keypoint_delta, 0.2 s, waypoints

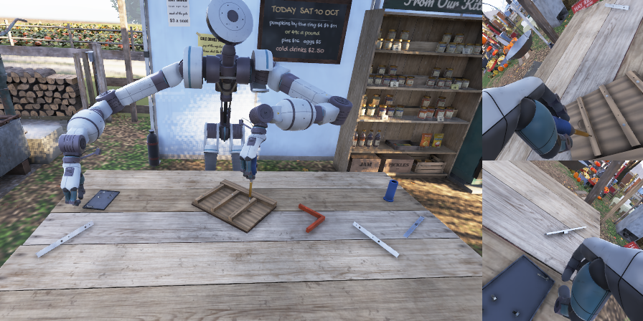R -666 720 1028, -1 100 9, 9 9 -99, 2, tips 24 42 133, 27 74 135, 9 54 93. L 73 565 1066, 18 98 4, 41 -11 90, 22, tips 20 -31 153, 32 -74 154, 9 -72 155. Base. Camera 750, 2 43 90, 100 -5 0

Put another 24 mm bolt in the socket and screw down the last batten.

R500500500500500496499499505t500501500i500500500m500500499 L500502500493502486505498513t502471492i498515494m499511495
